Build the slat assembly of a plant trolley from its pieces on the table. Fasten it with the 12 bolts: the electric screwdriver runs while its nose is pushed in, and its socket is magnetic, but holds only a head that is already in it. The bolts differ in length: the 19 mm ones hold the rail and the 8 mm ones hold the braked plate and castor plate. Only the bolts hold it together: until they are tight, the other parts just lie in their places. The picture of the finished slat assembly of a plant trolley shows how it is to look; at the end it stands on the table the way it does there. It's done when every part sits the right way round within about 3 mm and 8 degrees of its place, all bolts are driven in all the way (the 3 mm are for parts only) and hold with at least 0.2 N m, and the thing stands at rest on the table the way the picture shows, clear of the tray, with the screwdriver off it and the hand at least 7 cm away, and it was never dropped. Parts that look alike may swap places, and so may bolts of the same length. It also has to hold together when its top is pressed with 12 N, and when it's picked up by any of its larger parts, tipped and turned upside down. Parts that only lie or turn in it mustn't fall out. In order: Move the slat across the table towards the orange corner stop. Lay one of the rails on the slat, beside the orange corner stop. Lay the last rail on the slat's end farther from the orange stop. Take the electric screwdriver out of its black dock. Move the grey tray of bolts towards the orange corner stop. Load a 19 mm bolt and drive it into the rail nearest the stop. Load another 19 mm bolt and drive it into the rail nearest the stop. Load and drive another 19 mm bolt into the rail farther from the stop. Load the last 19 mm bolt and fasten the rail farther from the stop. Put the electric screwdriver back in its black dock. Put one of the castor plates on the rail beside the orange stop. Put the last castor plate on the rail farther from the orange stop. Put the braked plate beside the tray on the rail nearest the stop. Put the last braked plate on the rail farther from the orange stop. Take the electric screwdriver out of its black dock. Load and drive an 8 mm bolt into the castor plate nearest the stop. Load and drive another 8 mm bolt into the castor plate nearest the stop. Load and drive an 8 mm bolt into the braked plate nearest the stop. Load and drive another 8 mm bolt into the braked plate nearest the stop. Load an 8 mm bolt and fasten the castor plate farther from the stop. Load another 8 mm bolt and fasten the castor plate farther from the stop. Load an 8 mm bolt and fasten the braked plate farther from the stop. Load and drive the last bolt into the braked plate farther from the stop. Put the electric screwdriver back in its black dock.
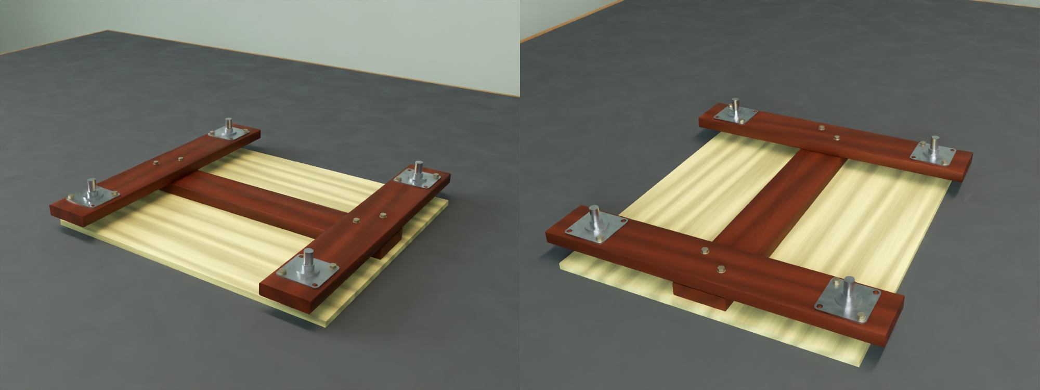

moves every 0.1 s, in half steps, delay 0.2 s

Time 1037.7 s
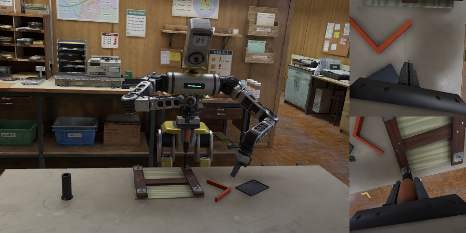C516 R523643637500600501401500487034e452597637 L580677621466594499504503600002e637621682

L394484513500492529500
L394484513501492530500
L396486514500494529500
L398486515501494527500
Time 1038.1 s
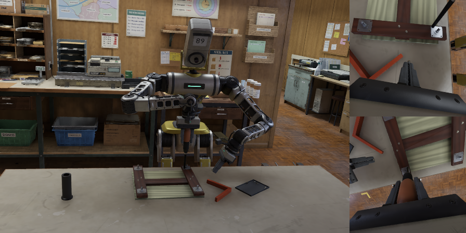C516 R523643637500600501401500487034e452598637 L557674624447585497498502600002e630628682

R501510498 L409492516500494524500
R503510499 L424498511500494522500
L447508507500496514500
L469518503500498510500
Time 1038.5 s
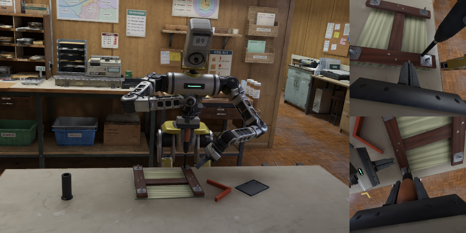C516 R523643637500600501401500487034e452598637 L535671627431573494493501600002e623634682

L489524502
L499524502
R502508501 L502520501
L500514500
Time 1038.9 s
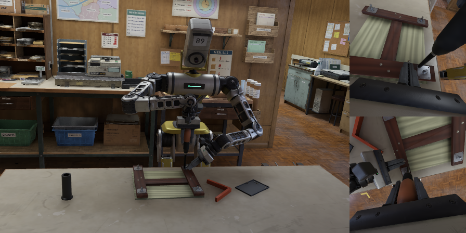C516 R524643637500600501401500487034e452598637 L527674628426567493491500600002e618638684

L499508497
L499506497
R500508500
hold
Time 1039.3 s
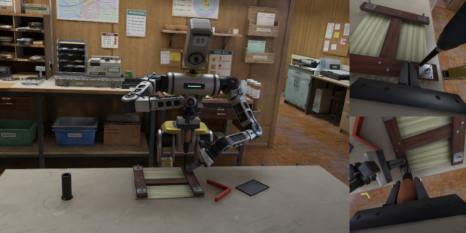C516 R524643637500600501401500487034e452598637 L527677628426567493491500600002e618639684

hold
R500510500
hold
hold
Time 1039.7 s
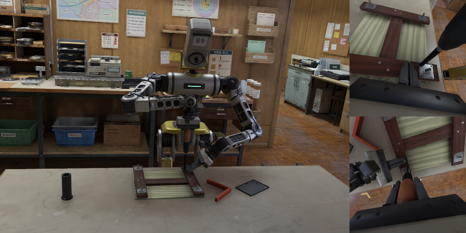C516 R523644637500600501401500487034e452598637 L527678628426567493491500600002e618639684

hold
hold
hold
R500510500
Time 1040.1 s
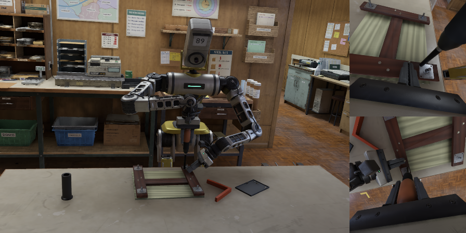C516 R523644637500600501401500486034e452598638 L527678628426567493491500600002e618639684

hold
hold
hold
R501508498
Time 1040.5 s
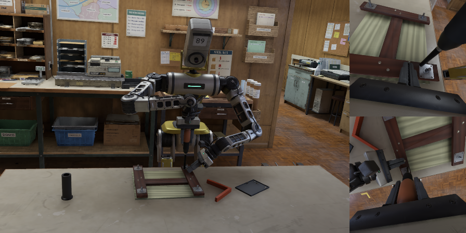C516 R523644637500600501401500487034e452598638 L527678628426567493491500600002e618639684

hold
hold
hold
R500510500
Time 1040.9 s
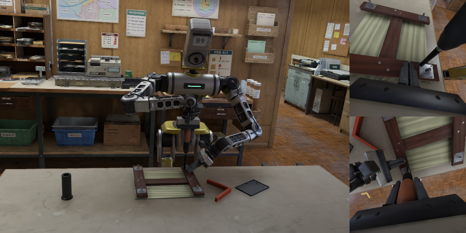C516 R523644637500600501401500487034e452598638 L527678628426567493491500600002e618639684

hold
hold
R500512500
hold
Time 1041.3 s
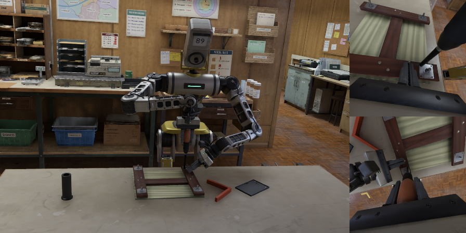C516 R523644637500600501401500487034e452598638 L527678628426567493491500600002e618639684

hold
hold
hold
hold
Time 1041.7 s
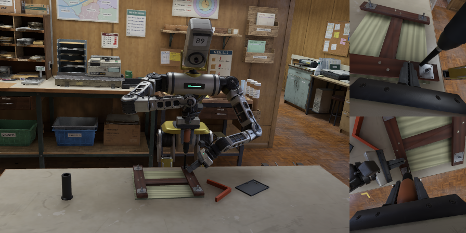C516 R523644637500600501401500487034e452598638 L527678628426567493491500600002e618639684

hold
hold
hold
hold
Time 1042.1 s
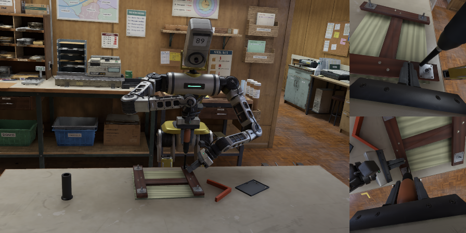C516 R523644637500600501401500487034e452598638 L527678628426567493491500600002e618639684

hold
hold
hold
hold
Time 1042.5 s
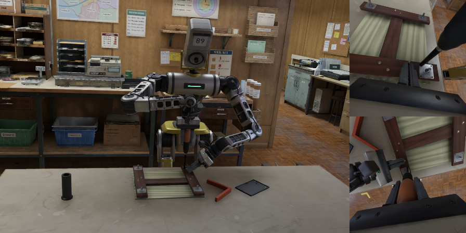C516 R523644637500600501401500487034e452598638 L527678628426567493491500600002e618639684

hold
hold
hold
hold
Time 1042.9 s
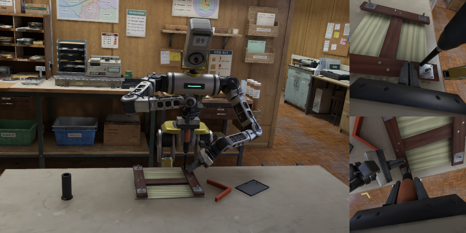C516 R523644637500600501401500487034e452598638 L527678628426567493491500600002e618639684

hold
hold
hold
hold
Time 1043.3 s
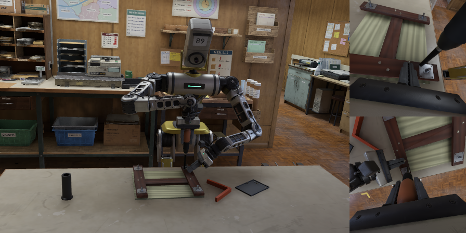C516 R523644637500600501401500487034e452598638 L527678628426567493491500600002e618639684

hold
hold
hold
hold
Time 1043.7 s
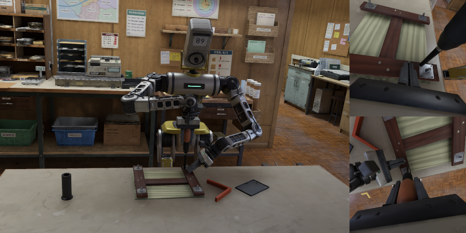C516 R523644637500600501401500487034e452598638 L527678628426567493491500600002e618639684

hold
R500508500
R500504500
R500494500
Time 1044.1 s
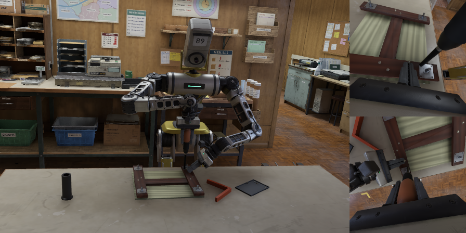C516 R523644637500600501401500487034e452598638 L527678628426567493491500600002e618639684

R501484498e499486497
R501470498499500497500 L500498500
R502452497500500493500 L500494500
R504444498502500487500 L503482499
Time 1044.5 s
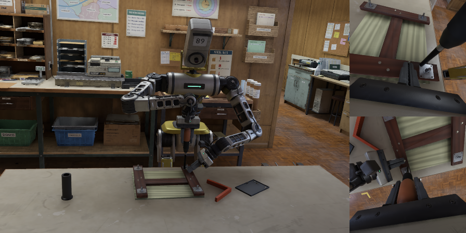C516 R523642637500600501401500487034e452597637 L527678628426567493491500600002e618639684

R508440496502500475500 L509472501
R514444493503500463500 L528464509499500497500
R518452491504500455500 L546462517502500494500
R523466491504500452500 L569466523501500491500
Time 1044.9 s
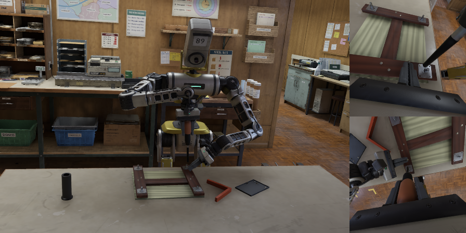C516 R524631636511599502401511487034e448593638 L528674628426567493491500600002e619638684

R523484491504500452500 L582470529501500491500
R520502492503500461500 L584476533500500493500
R514514493503500471500 L576480530502500494500
R511518495502500482500 L559486521502500494500
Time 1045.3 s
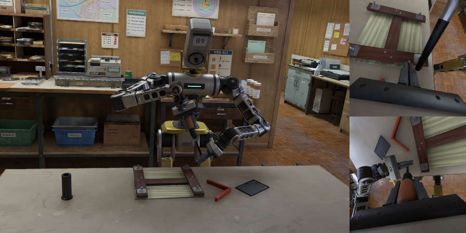C516 R529624634544590505411544488034e438598644 L542667633430571493490501600002e631632688

R505516496501500491500 L538492512
R502510497 L519496508501502498500
hold
R500500500 L501500498
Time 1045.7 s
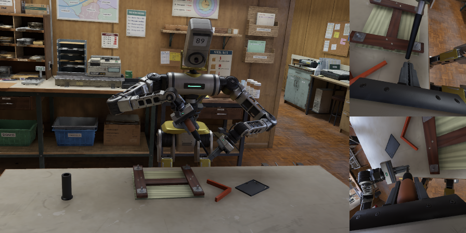C516 R531627633557582506419557489034e433603649 L555663637433574493490500599002e640626695

hold
hold
hold
hold
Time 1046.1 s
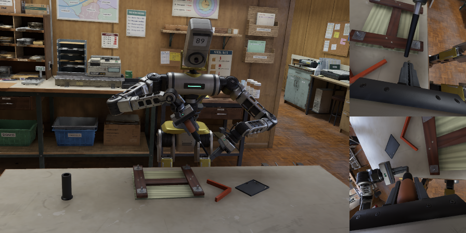C516 R531628633557582506419557489034e434604649 L556663638433574494491500600002e640626695

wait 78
R499500504
R500504510
R503508514
R507508512
R507510507
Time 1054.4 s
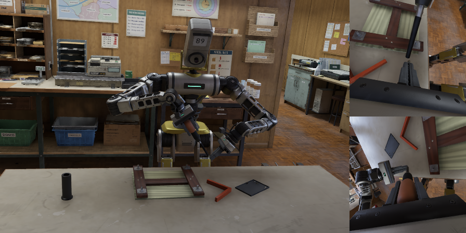C516 R531629634557582506419557488034e433604649 L556663638433574494491500600002e640626695

R509510504
R508510503
R509512501 L497496501
R509514501501500498500
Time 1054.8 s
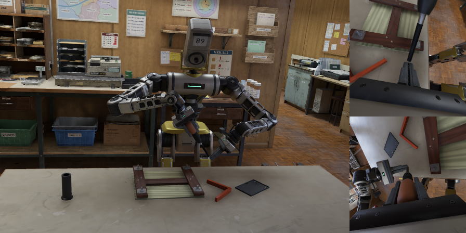C516 R533631635557582506419557489034e434605649 L556664638434575494491500600002e640626695

R509514501
R507512500
hold
L493490500499500509500
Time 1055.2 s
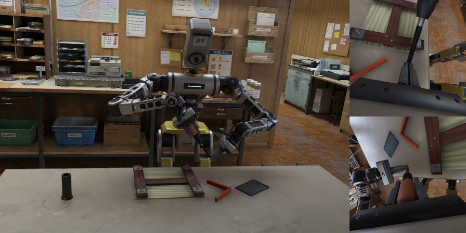C516 R534632636557582507419558489034e435606649 L557664638434575494490500600001e640626695

L491492499497500522500
L493492500496500531500
L493494500496500534500
L493494500495500528500
